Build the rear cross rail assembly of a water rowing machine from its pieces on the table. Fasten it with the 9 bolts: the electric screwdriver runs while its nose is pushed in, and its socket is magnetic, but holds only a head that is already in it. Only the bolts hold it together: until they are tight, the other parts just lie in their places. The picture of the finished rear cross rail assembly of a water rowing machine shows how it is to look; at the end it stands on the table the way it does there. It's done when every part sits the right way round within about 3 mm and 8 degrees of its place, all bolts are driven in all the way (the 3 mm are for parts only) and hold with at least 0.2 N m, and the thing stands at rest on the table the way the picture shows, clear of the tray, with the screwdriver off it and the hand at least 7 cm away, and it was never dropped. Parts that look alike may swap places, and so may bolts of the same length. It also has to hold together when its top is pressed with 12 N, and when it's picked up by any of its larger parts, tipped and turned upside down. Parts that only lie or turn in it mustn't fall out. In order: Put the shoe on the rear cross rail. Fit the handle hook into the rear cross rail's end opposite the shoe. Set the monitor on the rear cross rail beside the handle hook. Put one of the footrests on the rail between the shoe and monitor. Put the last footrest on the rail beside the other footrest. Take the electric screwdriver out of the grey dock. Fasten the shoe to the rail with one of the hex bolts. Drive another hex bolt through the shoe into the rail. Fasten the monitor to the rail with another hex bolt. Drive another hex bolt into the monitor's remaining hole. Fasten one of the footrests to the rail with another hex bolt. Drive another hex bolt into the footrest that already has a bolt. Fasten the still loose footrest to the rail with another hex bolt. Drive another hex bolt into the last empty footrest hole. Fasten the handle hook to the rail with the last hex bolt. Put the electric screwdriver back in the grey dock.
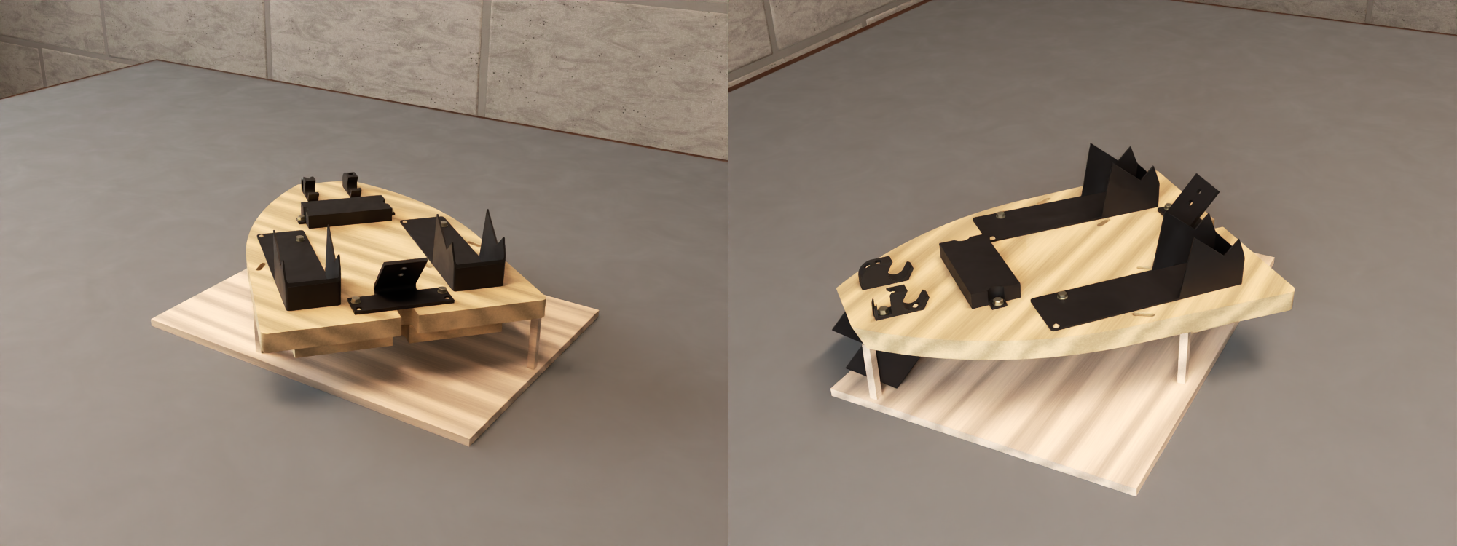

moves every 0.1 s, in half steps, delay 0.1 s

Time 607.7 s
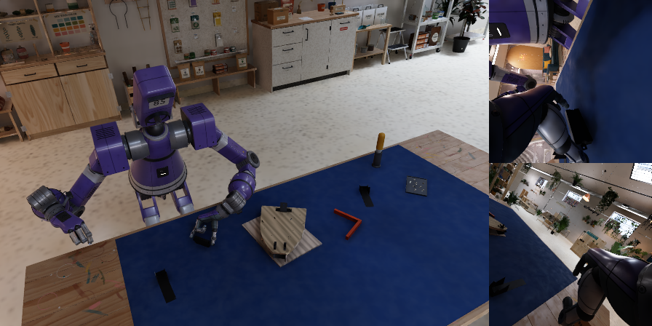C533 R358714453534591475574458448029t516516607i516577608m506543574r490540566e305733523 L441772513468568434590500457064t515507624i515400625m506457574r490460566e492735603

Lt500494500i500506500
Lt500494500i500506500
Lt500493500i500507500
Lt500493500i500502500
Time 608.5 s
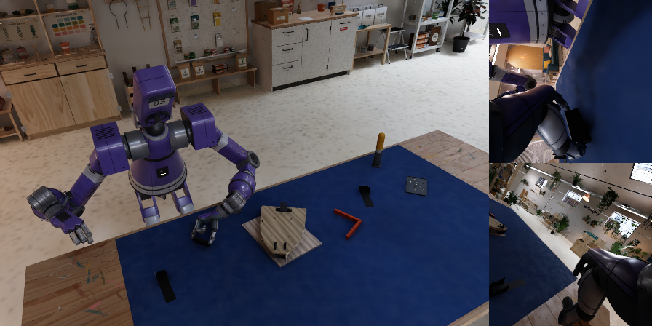C533 R358714453534591475574458448029t516516607i516577608m506543574r490540566e305733523 L441772513468568434590500457045t515493624i515410625m506457574r490460566e492735603

Lt500491501i501513500m500500497
Lt500488500m500500497r500500497
Lm500500497r500500497
Lm500500497
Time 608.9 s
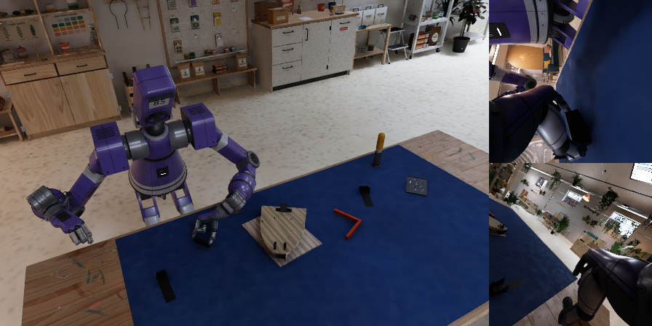C533 R358714453534591475574458448029t516516607i516577608m506543574r490540566e305733523 L441772513468568434590500457045t515495624i515414625m506456570r490460562e492735603

L500500500500502500500m500500497r500500497
Lm500500497
L498494499500500500500m500500497r500499497
L498484499m500500497
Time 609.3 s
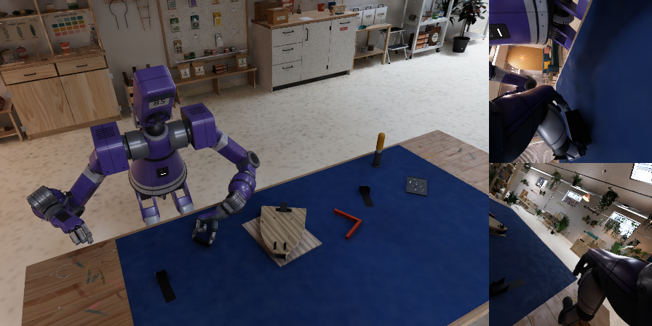C533 R358714453534591475574458448029t516516607i516577608m506543574r490540566e305733523 L441772513468568435590500456045t515495624i515413625m506456567r490460559e492735602

L500472500m500499498r500499498
L502466501502498501500m500499498r500499499
L507454498506492500500m500499499
L516444497515482501500r499499499
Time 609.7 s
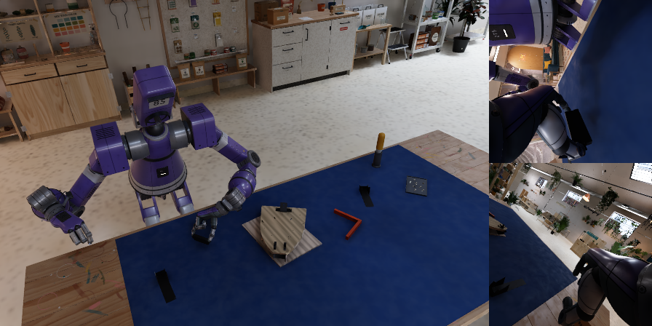C533 R358714453534591475574458448029t516516607i516577608m506543574r490540566e305733523 L441767513468569435590500457045t515495624i515413625m506456563r490458557e494734602

L527454496523468501500
L536472493529458501500e511486506
L540486492533452502500r500499500
L540490492532450504500
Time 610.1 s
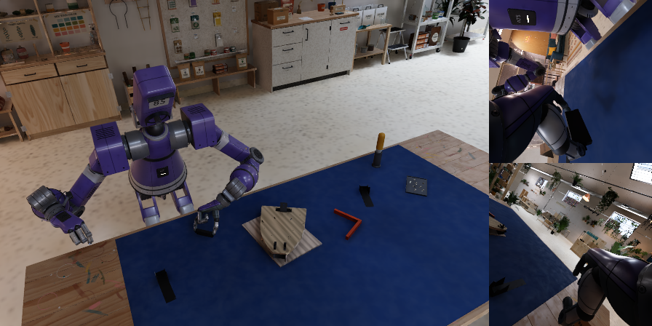C533 R358714453534591475574458448029t516516607i516577608m506543574r490540566e305733523 L447758513481578440597506476046t515495624i515413625m506455563r489457556e497730602

L542490493532450506500
L542492493530450506500
L542492493529448507500
L542494495525446508500
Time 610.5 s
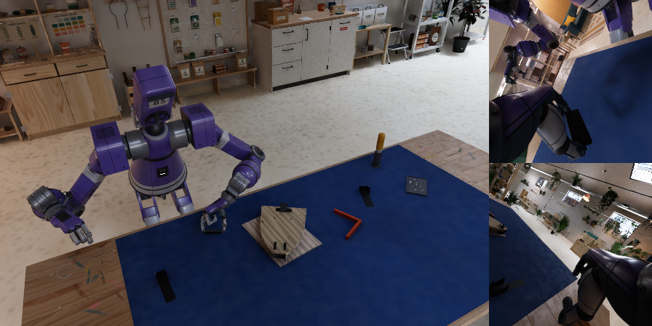C533 R358714453534591475574458448029t516516607i516577608m506543574r490540566e305733524 L456757512497590456598511514046t515495624i515413625m506455563r490457556e499728603

L542494495524446510500
L540492494522446509500e499502504
L540492492522446511500
L539492496519444513500
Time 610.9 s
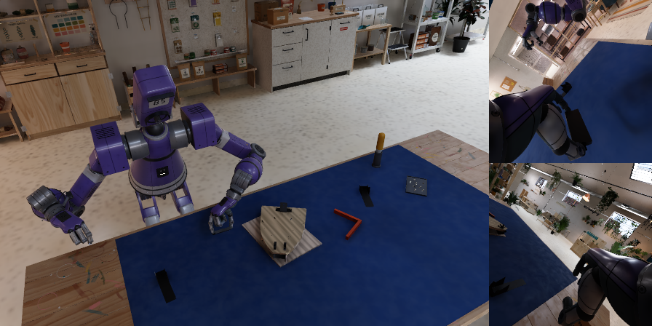C533 R358714453534591475574458448029t516516607i516577608m506543574r490540566e305733524 L465756511504596473585511552046t515495624i515413625m506455563r490456556e500727604

L541492497517444514500t501489500
L542492495514444515500
L542494495511444516500e485512508
L542494495510444516500i500511500
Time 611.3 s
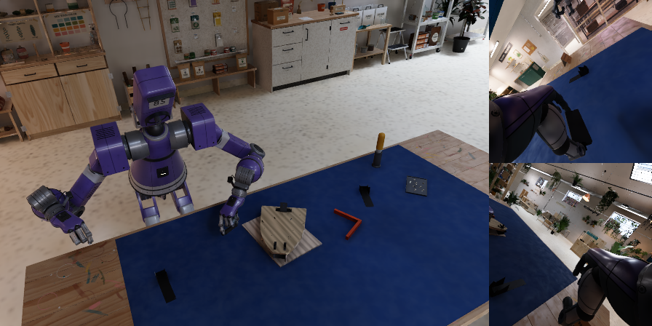C533 R358714453534591475574458448029t516516607i516577608m506543574r490540566e305733523 L474754511502599486556510582046t515495624i515413625m506455563r490456556e499727606

L541494497509444518500
L542492495507444517500
L544494495505444516500
L546494494501444517500
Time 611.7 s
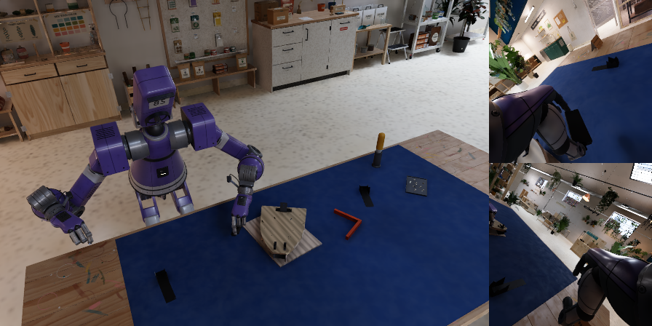C533 R358714453534591475574458448029t516516607i516577608m506543574r490540566e305733523 L482753510493599492518509598046t516495624i515413625m506455563r490456556e495730608

L546494494498444518500e468528500
L546494494498444520500
L546494494496444520500
L550494495494444519500
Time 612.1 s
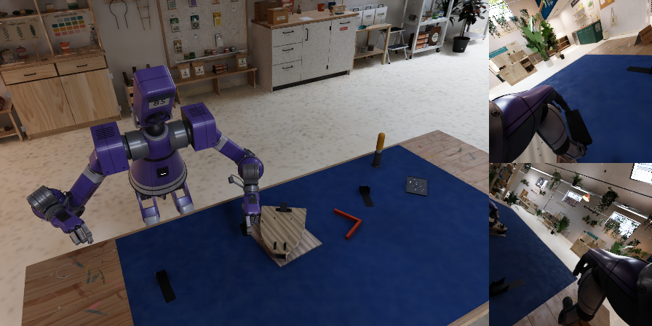C533 R358714453534591475574458448029t516516607i516577608m506543574r490540566e305733523 L491751509484598487477509597046t516495624i515413625m506455563r490456556e490735608

L549494497490444518500
L551494498487446519500
L552494500486446518500
L556494502485446520500t500488500
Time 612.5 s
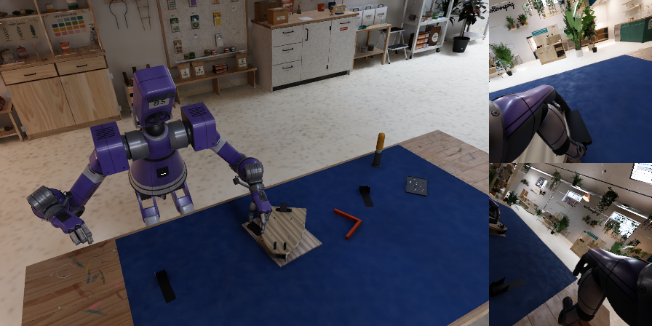C533 R358714453534591475574458448029t516516607i516577608m506543574r490540566e305733523 L501750508478593472439509579046t516495624i515413625m506455563r490456556e483741606

L556494504481446519500
L555496505479448518500
L554498507477450518500t500489500
L553496505478452516500
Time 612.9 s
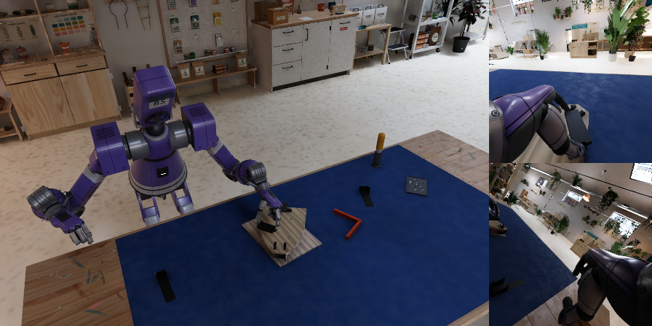C533 R358714453534591475574458448029t516516607i516577608m506543574r490540566e305733523 L513748508479585452413507549045t515494624i515413625m506455563r490456556e474746603

L545496504481458513500
L537498504484466511500
L524500504489478507500
L514500502492486504500
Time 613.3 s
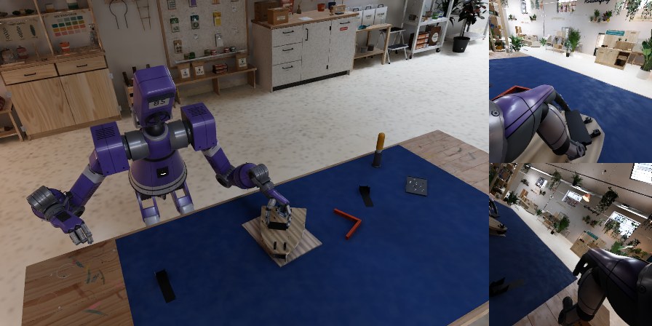C533 R358714453534591475574458448029t516516607i516577608m506543574r490540566e305733523 L523748508487575435402501521045t515494624i515413625m506455563r490456556e466751597

hold
L500500500500498500500
L500500500
hold
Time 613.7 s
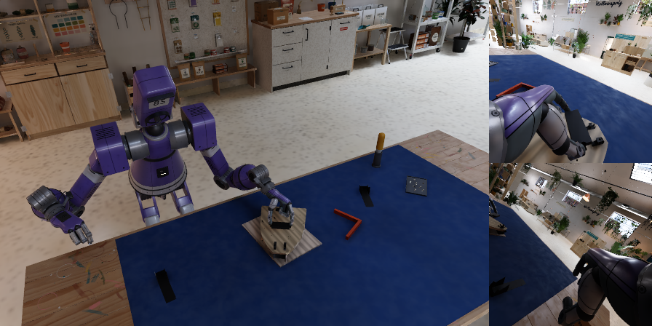C533 R358714453534591475574458448029t516516607i516577608m506543574r490540566e305733523 L525747509490573432401500514045t515494624i515413625m506455563r490456556e464751596

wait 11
Lt500489500
L501502498502500501500
L503508497506500500500
L503518497511502499500
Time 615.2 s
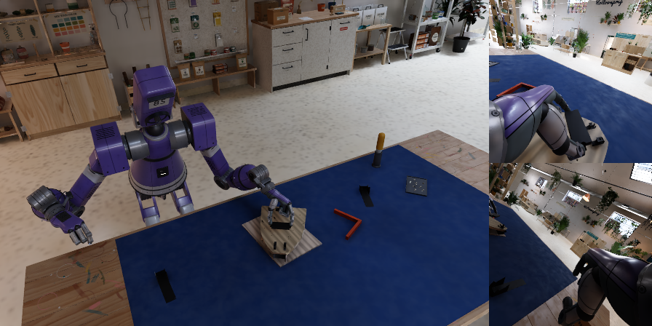C533 R358714453534591475574458448029t516516607i516577608m506543574r490540566e305733523 L525748508490574433401500514045t515494624i515413625m506455563r490456556e464751596

L501530496509502499500
L501536498507500498500
L500536500
L500530500
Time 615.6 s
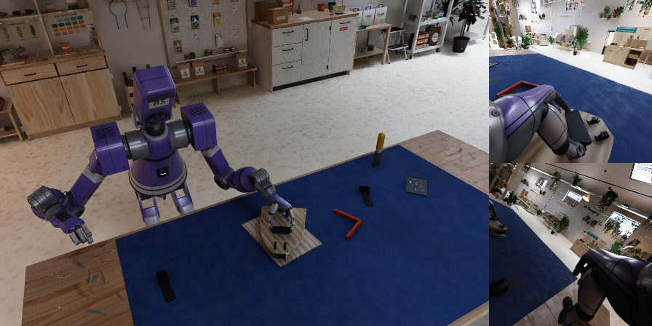C533 R358714453534591475574458448029t516516607i516577608m506543574r490540566e305733523 L526754508491578438401500515045t515494624i515413625m506455563r490456556e465751595

L498524499
L500516500
hold
hold
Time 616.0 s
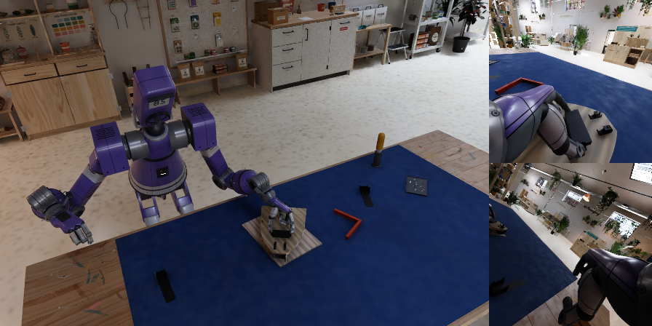C533 R358714453534591475574458448029t516516607i516577608m506543574r490540566e305733523 L526759508491578438401500515045t515494624i515413625m506455563r490456556e462752596

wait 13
L499502497
L499504497497502501500
L498504499
L499504502500500500500
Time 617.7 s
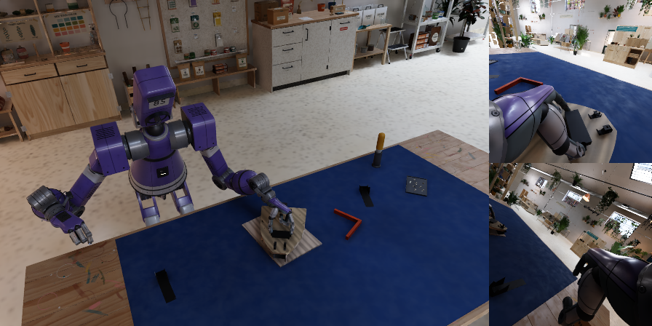C533 R358714453534591475574458448029t516516607i516577608m506543574r490540566e305733523 L525759508490577437401500515045t515494624i515413625m506455563r490456556e462752596

L500506500
L500506500
L500506500
hold
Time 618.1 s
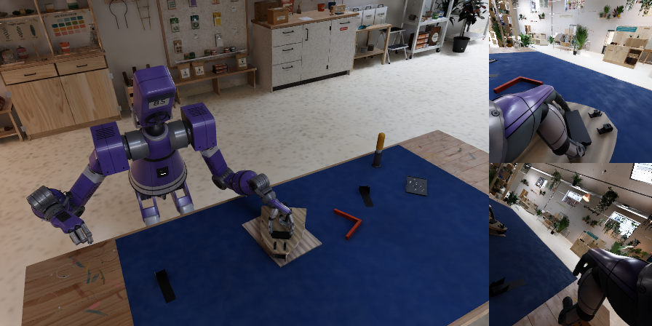C533 R358714453534591475574458448029t516516607i516577608m506543574r490540566e305733523 L525760508490577437401500515045t515494624i515413625m506455563r490456556e462752596

hold
L498504499
hold
L498502499
hold
Lt499491500
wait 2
L500502500
hold
Lt499493500i501508500e481506481
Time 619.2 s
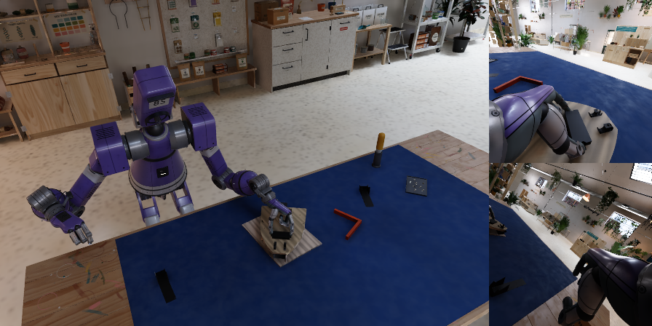C533 R358714453534591475574458448029t516516607i516577608m506543574r490540566e305733523 L525760508490577437401500515043t515493624i515414626m506455563r490456556e462752596

Lt500498500i500503500
Lt500501500i500499500
Lt500502500i500499500
L500500500t500502500i500498500
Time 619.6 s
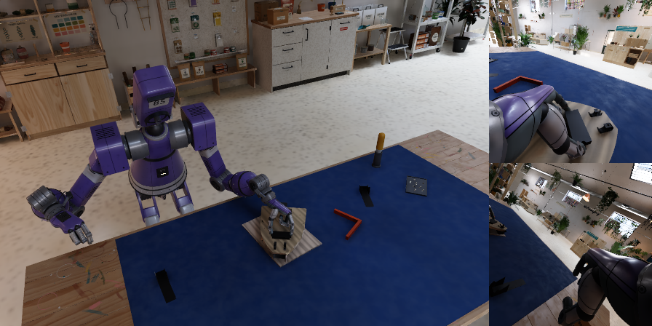C533 R358714453534591475574458448029t516516607i516577608m506543574r490540566e305733523 L525760508490577437401500515045t516494624i515412626m506455563r490456556e459753594

Lt499503500i499498500
Lt499507500i499494500m500500502r500501501
Lt499510500i500491500m500501506r500501505
Lt499510499i500490499r500501505
Li500496499m500500506r500501505
Lt500501500i500501500m500500506r500501505
